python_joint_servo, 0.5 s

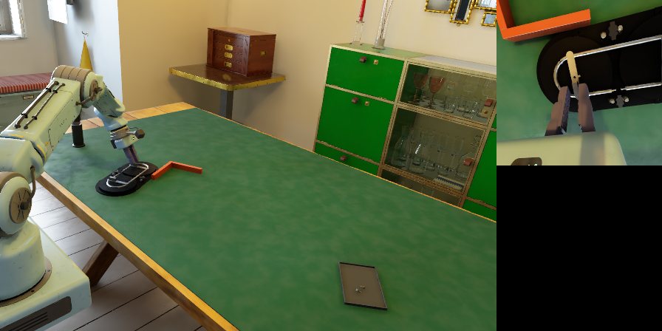R joints -41 67 6 56 -55 80 -81, 593 391 43, 18 -38 -91, -90 -44 0, 14. Torso joints 493. Base. Camera -90 -743 640, 69 59 -42, 68 -73 8
arm.servo_j([-0.710, 1.178, 0.098, 0.981, -0.952, 1.399, -1.410])
arm.gripper.move(0.014)
torso.move(0.493)
base.move(0.000, 0.000, 0.000)

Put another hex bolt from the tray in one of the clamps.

arm.servo_j([-0.710, 1.152, 0.095, 0.986, -0.952, 1.423, -1.431])
